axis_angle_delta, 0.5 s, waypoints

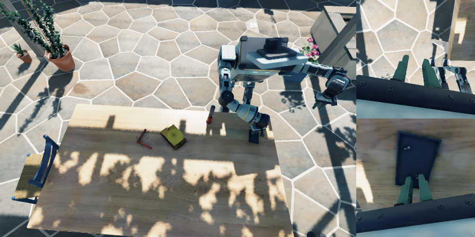R 540 17 791, -1 1 -100, 25 -97 -1, 14. L 441 394 1039, 15 0 -99, -23 -97 -3, 30. Base. Camera 1254 -565 2187, -50 -3 -86, -6 100 0

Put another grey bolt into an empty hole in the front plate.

right position: -0.9 -0.3 0.4; rotation: 0.40 0.85 -0.34 0.3; gripper: 2.6
left position: 0.0 0.0 0.0
base: 0.0 0.0 0.0
